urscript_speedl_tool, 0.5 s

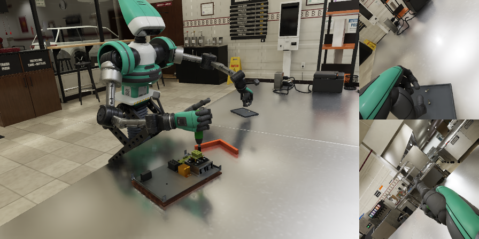R 99 280 899, 88 -5 48, 47 -11 -87, 0, tips 66 95 80, 22 43 75, 5 41 74, -12 39 73, -29 45 75. L 375 448 1466, -1 100 0, -63 0 -78, 5, tips 17 -33 106, 18 -61 108, 6 -43 74, -10 -40 66, -22 -39 60. Base. Camera 484, -2 32 95, 100 6 0

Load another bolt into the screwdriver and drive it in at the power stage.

speedl(in_tool([-0.004, -0.004, 0.002, 0.00, 0.00, 0.00]), a=5) # right
rq_move(255) # right
set_thumb([0.000, 0.000, 0.000]) # right
set_index([0.000, 0.000, 0.000]) # right
set_middle([0.000, 0.000, 0.000]) # right
set_ring([0.000, 0.000, 0.000]) # right
set_little([0.000, 0.000, 0.000]) # right
speedl(in_tool([0.000, 0.000, 0.000, 0.00, 0.00, 0.00]), a=5) # left
rq_move(243) # left
set_thumb([0.000, 0.000, 0.000]) # left
set_index([0.000, 0.000, 0.000]) # left
set_middle([0.000, 0.000, 0.000]) # left
set_ring([0.000, 0.000, 0.000]) # left
set_little([0.000, 0.000, 0.000]) # left
set_base([0.000, 0.000, 0.000])
